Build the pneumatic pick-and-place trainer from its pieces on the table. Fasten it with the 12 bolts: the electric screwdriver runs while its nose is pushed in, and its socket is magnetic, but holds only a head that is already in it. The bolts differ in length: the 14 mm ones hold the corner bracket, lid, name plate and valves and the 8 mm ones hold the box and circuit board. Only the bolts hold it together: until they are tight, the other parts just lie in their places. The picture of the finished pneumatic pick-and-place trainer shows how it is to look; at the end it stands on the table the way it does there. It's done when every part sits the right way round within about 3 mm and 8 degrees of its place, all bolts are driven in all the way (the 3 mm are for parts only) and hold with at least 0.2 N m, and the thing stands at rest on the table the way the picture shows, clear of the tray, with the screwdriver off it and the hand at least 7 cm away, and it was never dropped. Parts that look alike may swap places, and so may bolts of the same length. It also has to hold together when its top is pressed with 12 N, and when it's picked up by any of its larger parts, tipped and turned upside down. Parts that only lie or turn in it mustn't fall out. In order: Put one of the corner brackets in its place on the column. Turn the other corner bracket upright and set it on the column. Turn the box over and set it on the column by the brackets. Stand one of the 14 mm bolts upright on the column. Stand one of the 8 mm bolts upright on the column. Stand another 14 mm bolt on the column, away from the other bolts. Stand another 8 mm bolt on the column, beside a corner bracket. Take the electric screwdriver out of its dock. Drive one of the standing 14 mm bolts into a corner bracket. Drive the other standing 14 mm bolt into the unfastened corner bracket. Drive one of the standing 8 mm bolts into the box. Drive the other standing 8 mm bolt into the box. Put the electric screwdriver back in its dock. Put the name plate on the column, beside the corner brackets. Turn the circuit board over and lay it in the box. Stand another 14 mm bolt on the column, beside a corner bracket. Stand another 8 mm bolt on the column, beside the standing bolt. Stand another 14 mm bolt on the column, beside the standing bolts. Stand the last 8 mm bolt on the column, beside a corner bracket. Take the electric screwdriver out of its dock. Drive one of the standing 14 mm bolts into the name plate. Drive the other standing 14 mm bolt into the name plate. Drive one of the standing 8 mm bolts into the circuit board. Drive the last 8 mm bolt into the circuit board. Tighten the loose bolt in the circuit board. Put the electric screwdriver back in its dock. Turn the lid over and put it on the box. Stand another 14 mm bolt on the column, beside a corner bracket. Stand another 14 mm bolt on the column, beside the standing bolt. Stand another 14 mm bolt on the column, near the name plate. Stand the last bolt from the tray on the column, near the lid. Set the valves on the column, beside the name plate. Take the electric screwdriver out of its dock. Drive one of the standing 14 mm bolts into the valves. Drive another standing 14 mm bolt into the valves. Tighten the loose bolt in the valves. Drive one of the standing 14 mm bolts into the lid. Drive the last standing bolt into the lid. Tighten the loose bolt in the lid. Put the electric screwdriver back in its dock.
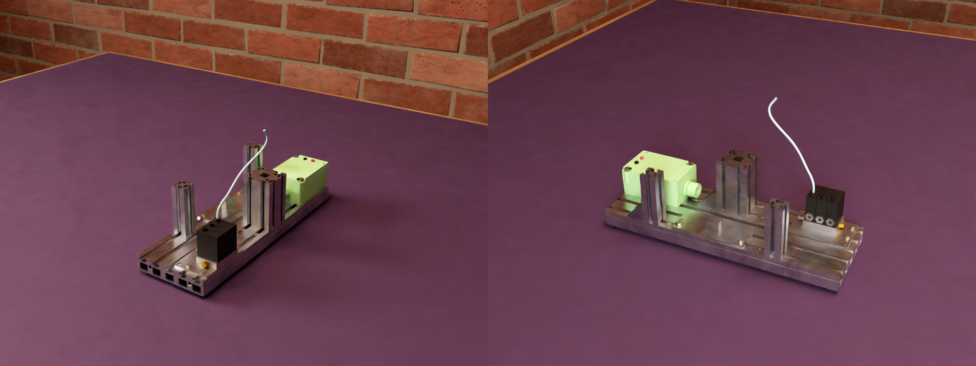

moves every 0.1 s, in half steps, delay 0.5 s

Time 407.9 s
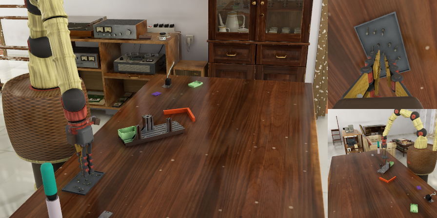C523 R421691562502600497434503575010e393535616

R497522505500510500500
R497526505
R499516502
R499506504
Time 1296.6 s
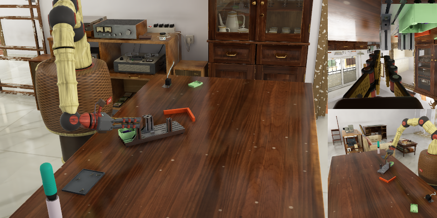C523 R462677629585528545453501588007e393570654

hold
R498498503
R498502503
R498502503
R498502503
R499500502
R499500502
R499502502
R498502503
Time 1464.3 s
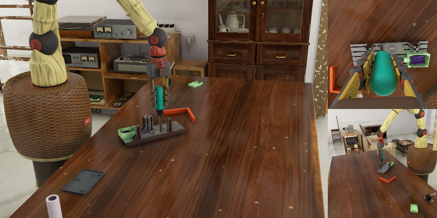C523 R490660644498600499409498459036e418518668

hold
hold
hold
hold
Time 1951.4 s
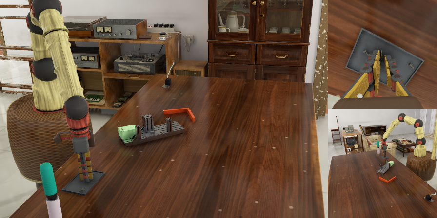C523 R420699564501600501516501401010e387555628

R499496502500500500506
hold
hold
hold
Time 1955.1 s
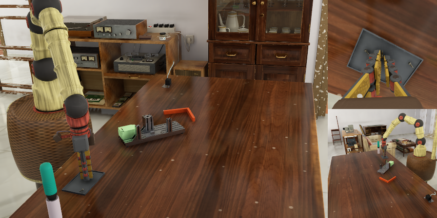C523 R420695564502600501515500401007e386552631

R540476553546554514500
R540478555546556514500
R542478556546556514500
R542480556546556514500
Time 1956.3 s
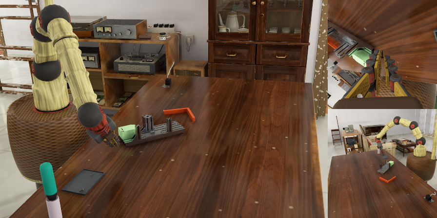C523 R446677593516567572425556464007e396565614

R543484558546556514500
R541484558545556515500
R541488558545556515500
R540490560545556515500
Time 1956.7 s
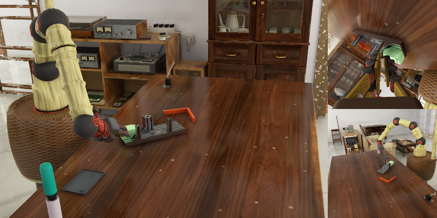C523 R456674604540546579415551513007e395566613

R540494563543552514500
R541496565540548512500
R539498569529536510500
R532500571
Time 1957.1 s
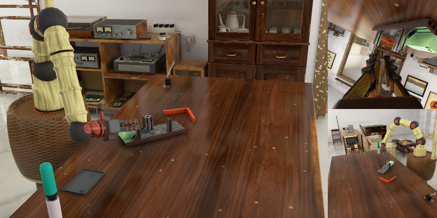C523 R465672615565527570425531558007e393564617

R521504562503506502500
R506508542
R494508520
hold
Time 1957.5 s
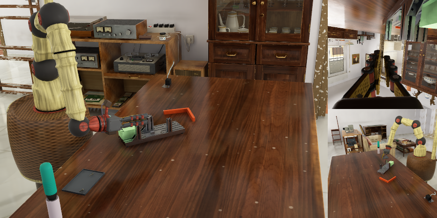C523 R473671627585517550449503586007e396561625

hold
R501498503
hold
hold
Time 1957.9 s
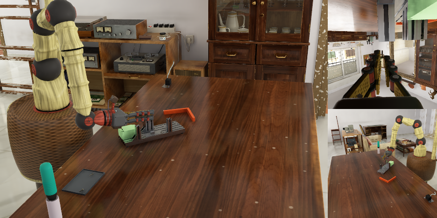C523 R476673638587517546453499588007e399561629

hold
hold
hold
hold
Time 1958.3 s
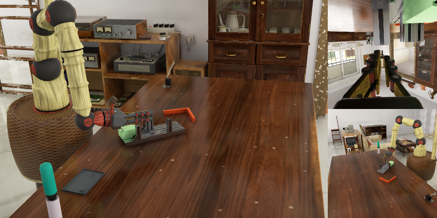C523 R476673638587517547453499588007e399561629

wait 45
R494498508
R488500521498500499500
R481500536497500498500
R476498547495498497500
R475500546495498497500
R480510534
R488514521
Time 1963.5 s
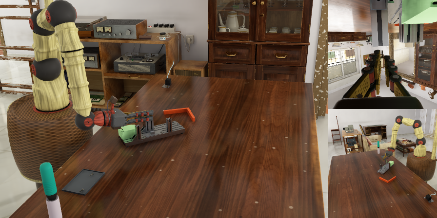C523 R475674640587517546453500588007e399561629

hold
hold
hold
R496496502
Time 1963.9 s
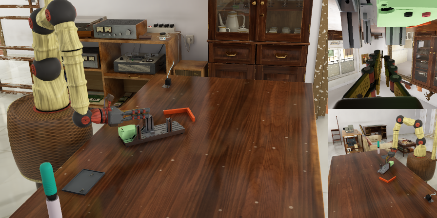C523 R470675648587517546453503588007e398561631

hold
hold
hold
hold
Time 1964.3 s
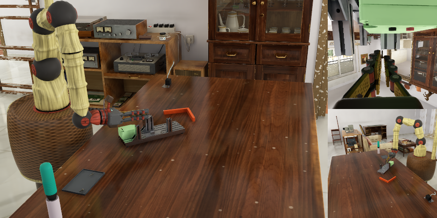C523 R470676649587517547452503588007e399562631

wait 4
R499498502
R500500500
R500502500
R499502502
R499502502
hold
R499502502
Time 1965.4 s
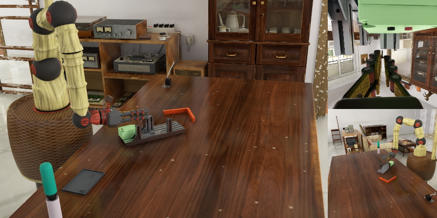C523 R470677648587517547452503588007e399563631

R501504503
R501506503
R499508502
R497508501
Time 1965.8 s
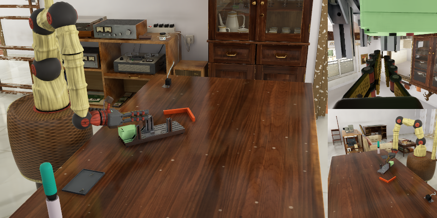C523 R470677648587517547452503588007e400563630

R497506501
R499504502
R499496502
hold
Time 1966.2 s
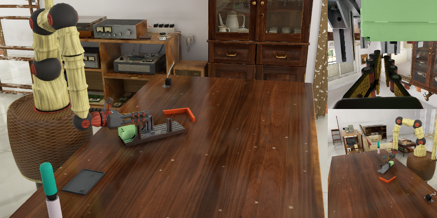C523 R471679648587517547452503588007e400565629

hold
hold
hold
hold
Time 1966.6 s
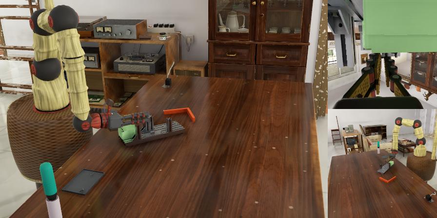C523 R471680648587516547452503588007e401566629

hold
R499498502
hold
hold
R498496503
hold
R495496504
R494498501
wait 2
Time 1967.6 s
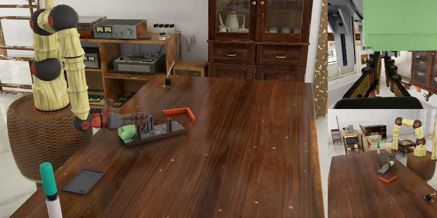C523 R471680648587517547452503588007e401566629

hold
hold
hold
hold
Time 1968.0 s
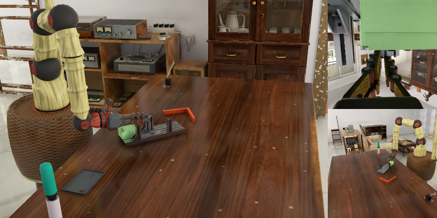C523 R470680648587517547452503588007e400566629

hold
hold
hold
hold
R499496502500500500515
R499496502500500500506
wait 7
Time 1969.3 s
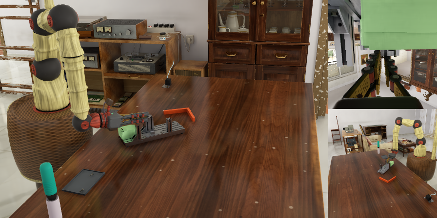C523 R470680648587517547452503588007e400566629

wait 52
R497492498
R493478493
R484466477495500504500
R469458453490498512500
R458458434483496525503
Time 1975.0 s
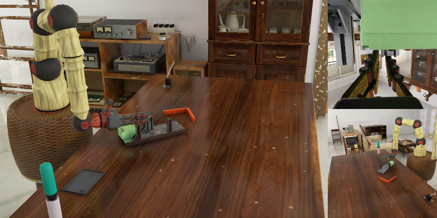C523 R470680648587517547452503588013e400566629

R450468419477494535503
R450482412471494543503
R451490408469494547503
R448496408468494548503
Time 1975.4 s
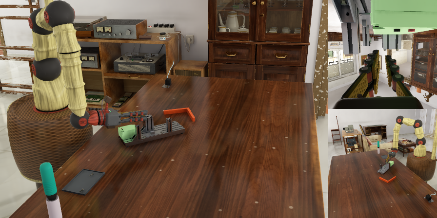C523 R467674643586521546452504588013e394558631

R445502409468494548495
R445508409469494547500
R444510410469494547500
R443512409468494548505
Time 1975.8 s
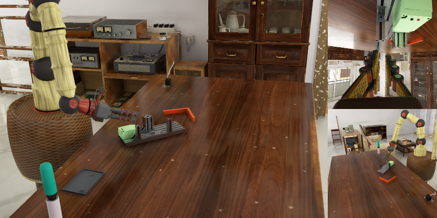C523 R457670626574551543448505585015e382542639

R441518408466494547500
R443526409468494548500
R443528409468494548500
R447532410467494546500
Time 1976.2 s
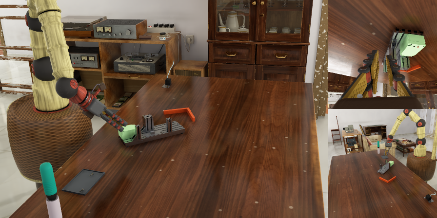C523 R445672607552580532442505582016e379535644

R450540412471494541500
R456550421476496532500
R463558437
R472556460
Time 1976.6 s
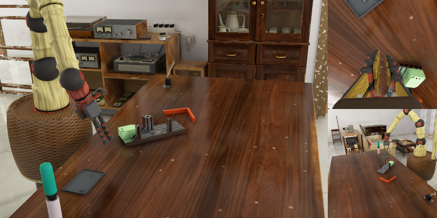C523 R432677586518598512437502578011e382535643

R482546483
R494532498
R498524506
R499516504
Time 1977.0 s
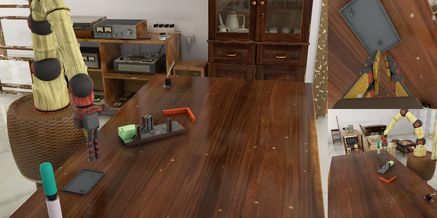C523 R424688571500600500435500576011e388540634

hold
hold
hold
hold
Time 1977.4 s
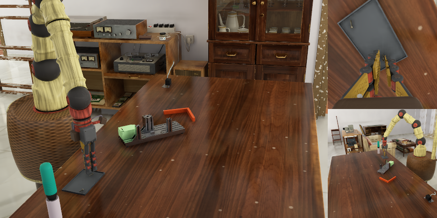C523 R423694569500600500435500576011e389545629

hold
hold
hold
hold
hold
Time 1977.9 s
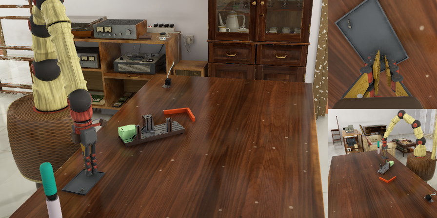C523 R423696569500600499435500576011e390545629

hold
hold
hold
hold
hold
hold
R498498503
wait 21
R501498503
R502506504499502502500
R504512505
R502510504502502501500
hold
hold
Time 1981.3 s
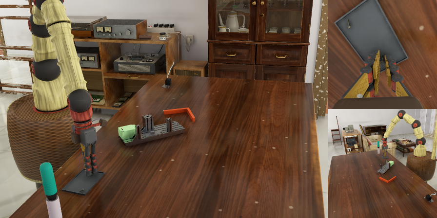C523 R422696569500600499435500576011e390545628

R499496502
hold
hold
hold
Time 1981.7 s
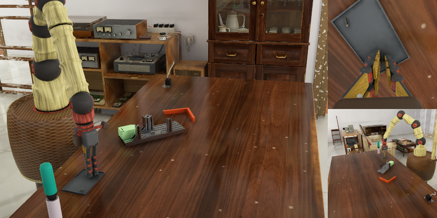C523 R423698570499600500436499577011e391547627

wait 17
R496498502
R496500502
R496502502
hold
R499500502
R499496502
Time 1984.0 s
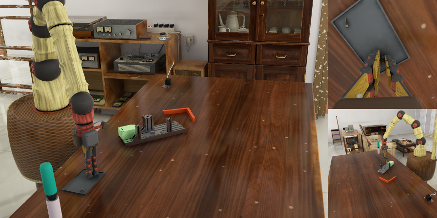C523 R423698570499600500436499577011e391547627

hold
hold
hold
hold
